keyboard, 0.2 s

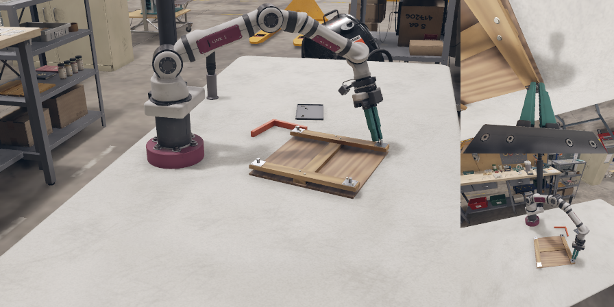R 406 611 1437, 23 93 -27, 83 -4 56, 6. Camera 1419, -1 41 91, 100 4 0

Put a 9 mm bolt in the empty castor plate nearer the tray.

> f1 x6
